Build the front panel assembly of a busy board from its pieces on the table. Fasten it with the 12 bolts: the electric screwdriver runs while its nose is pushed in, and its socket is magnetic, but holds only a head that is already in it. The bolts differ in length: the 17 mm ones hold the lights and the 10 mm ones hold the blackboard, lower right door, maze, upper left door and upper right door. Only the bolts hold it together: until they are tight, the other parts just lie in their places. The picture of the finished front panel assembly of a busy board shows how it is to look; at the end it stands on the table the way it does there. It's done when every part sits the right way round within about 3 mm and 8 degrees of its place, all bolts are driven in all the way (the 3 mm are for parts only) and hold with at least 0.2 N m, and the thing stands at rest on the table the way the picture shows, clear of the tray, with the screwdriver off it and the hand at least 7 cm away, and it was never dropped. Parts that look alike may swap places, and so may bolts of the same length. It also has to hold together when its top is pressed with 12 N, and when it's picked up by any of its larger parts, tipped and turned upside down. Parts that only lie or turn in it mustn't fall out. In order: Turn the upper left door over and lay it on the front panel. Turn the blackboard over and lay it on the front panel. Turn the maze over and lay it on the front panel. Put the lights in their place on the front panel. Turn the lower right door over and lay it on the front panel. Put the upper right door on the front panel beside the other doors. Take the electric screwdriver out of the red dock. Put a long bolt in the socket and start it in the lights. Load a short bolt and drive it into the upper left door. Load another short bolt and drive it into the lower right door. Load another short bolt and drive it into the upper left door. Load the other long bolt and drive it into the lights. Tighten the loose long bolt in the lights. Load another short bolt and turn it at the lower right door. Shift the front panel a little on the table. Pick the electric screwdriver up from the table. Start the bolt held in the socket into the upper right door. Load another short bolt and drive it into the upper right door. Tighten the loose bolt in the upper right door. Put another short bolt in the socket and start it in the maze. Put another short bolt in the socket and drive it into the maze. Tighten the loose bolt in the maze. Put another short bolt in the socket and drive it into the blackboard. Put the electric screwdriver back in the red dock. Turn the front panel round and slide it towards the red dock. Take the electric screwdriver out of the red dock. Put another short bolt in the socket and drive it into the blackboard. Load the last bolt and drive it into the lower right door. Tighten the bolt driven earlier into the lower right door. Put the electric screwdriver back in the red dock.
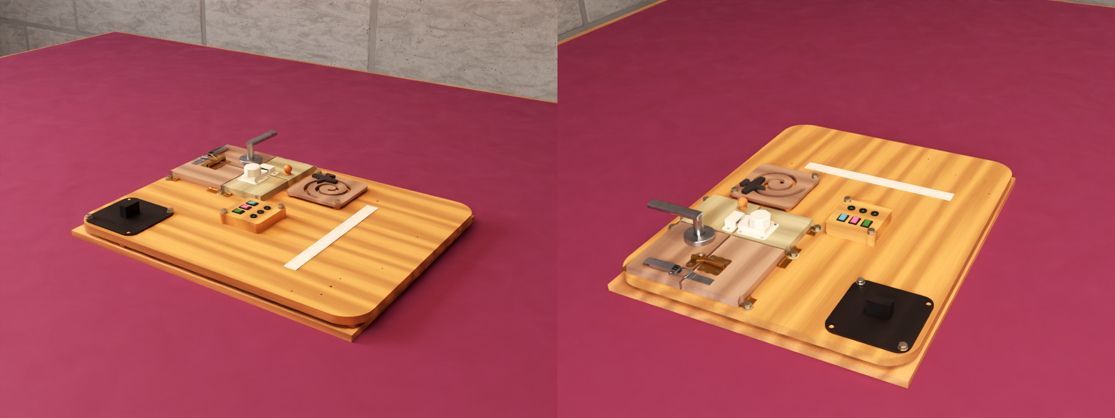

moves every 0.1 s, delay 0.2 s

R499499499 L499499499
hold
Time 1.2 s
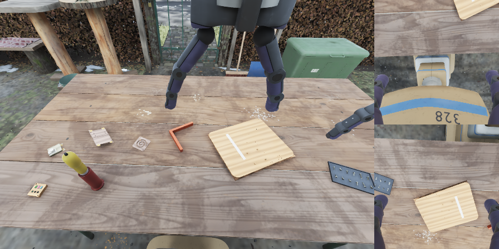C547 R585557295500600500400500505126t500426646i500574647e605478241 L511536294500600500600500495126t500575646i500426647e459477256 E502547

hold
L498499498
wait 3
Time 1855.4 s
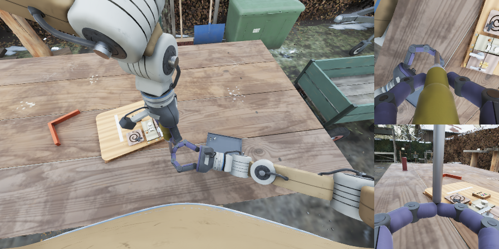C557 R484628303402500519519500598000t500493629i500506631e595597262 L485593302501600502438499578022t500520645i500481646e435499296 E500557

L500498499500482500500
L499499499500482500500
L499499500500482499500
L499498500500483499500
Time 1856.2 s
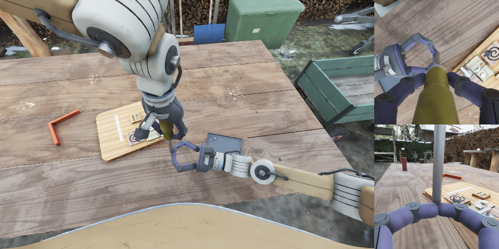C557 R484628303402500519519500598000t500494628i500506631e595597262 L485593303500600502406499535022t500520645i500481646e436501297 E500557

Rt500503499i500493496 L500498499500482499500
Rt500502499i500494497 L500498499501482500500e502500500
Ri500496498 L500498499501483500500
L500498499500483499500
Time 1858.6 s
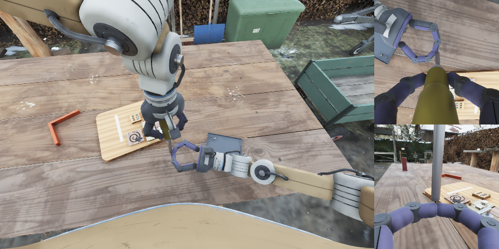C557 R484628303402500519519500598000t500495629i500505630e595597262 L485593303498600501408499461022t500520645i500481646e436504298 E500557

L500499498
hold
L499498498
hold
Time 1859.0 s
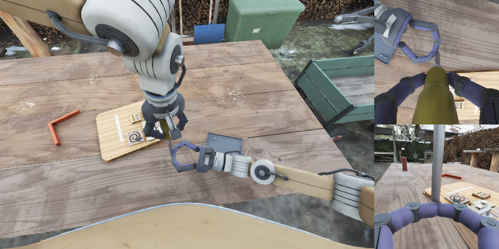C557 R484628303402500519519500598000t500495629i500505630e595597262 L485593302498600501408498461022t500520645i500481646e436504299 E500557

L498498499
Ri500495497 L499498500
hold
hold
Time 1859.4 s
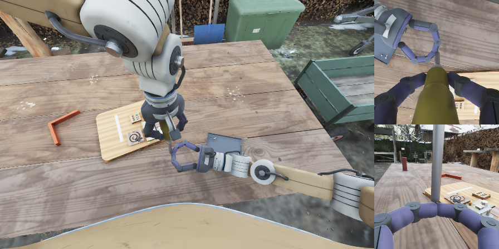C557 R484628303402500519519500598000t500495629i500505630e595597262 L485593302498600501408499461022t500520645i500481646e436504299 E500557

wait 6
L500499499
hold
L501498499
hold
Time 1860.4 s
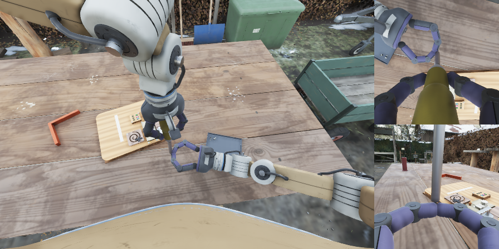C557 R484628303402500519519500598000t500495629i500505630e595597262 L485593303498600501408499461022t500520645i500481646e436504299 E500557

L500498498
hold
L499498498
L499498499
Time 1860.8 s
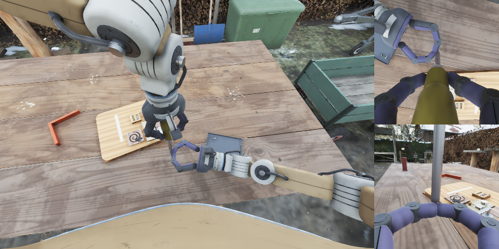C557 R484628303402500519519500598000t500495629i500505630e595597262 L485593302498600501408498461022t500520645i500481646e437504299 E500557

hold
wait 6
L499499500
hold
L500498499
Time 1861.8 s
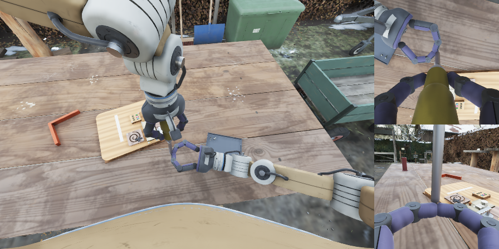C557 R484628303402500519519500598000t500495629i500505630e595597262 L485593302498600501408498461022t500520645i500481646e437504299 E500557

R499499499 L501498498
Ri500494497 L500498497
Rt500503498i500494496 L499498499
Ri500493496
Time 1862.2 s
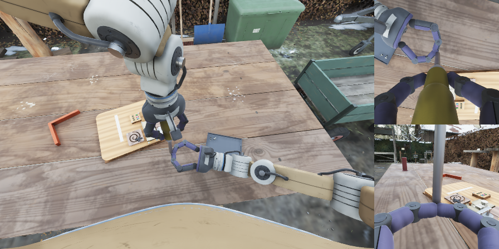C557 R484628303402500519519500598000t500494629i500505630e595597262 L485593302498600501408498461022t500520645i500481646e437504299 E500557

Rt500504498
L499498499
hold
hold
Rt500503498
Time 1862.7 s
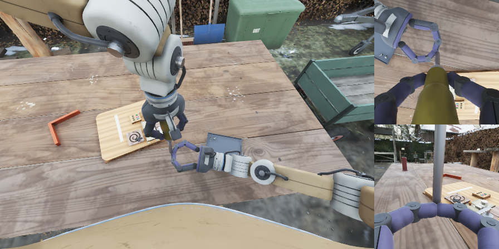C557 R484628303402500519519500598000t500495629i500505630e595597262 L485593303498600501408499461022t500520645i500481646e437504299 E500557

R500498499t500499500i500498498
Rt500494501i500505500
Rt500491502i500509501
R499499499t500492501i500509501
L499497499
Rt500499500 L499495499
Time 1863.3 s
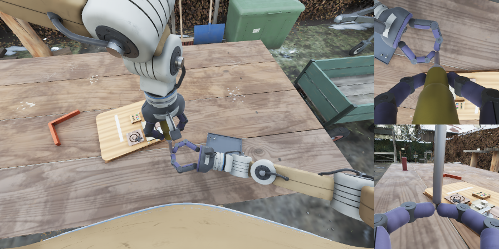C557 R484628303402500519519500598006t500488630i500510630e595597262 L485593303498600501408499461022t500520645i500481646e436504299 E500557

L499493499
L499491499e501491495
L499491498
L499493498e502491495
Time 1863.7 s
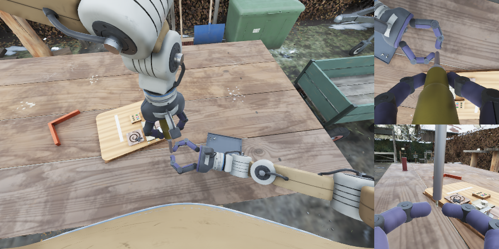C557 R484628302402500519519500598012t500485630i500514631e595597262 L485592303498600501408499461022t500520645i500481646e436503298 E500557

hold
hold
hold
L499498499500500500500
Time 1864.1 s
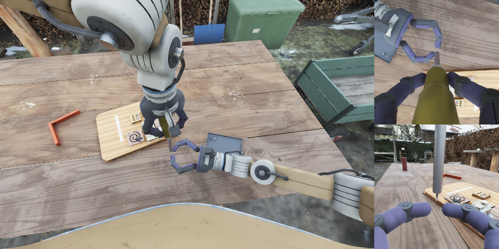C557 R484628303402500519519500598012t500486630i500514631e595597262 L485590303498600501408499461022t500520645i500481646e436500296 E500557

hold
hold
hold
hold
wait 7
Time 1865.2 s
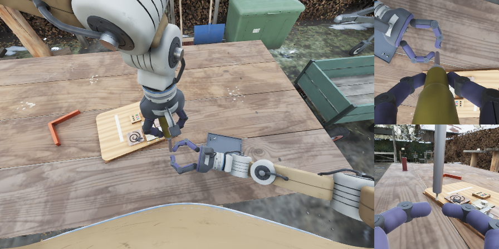C557 R484628303402500519519500598012t500486630i500514631e595597262 L485590303498600501408499461022t500520645i500481646e436500296 E500557

hold
hold
hold
hold
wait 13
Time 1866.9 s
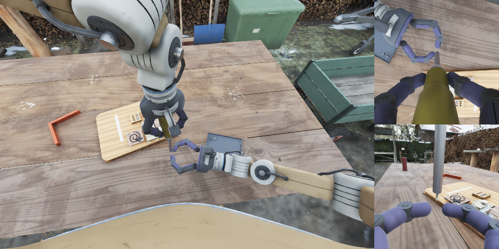C557 R484628303402500519519500598012t500486630i500514631e595597262 L485590303498600501408499461022t500520645i500481646e436500296 E500557

hold
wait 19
R500499498 L499497499
R505499498 L499495499
R512498498502499498500 L498493499
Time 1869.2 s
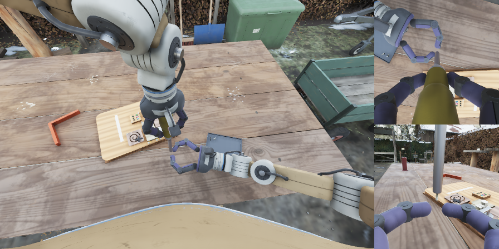C557 R484628303402500519519500598012t500486630i500514631e595597262 L485590303498600501408499461022t500520645i500481646e436500296 E500557

R521498498507497494500 L493494501500501500500
R530497499513495490500 L485495505500503500500
R536496501519492484500 L475497510500505500500
R540496503524489479500 L465500515500507500500
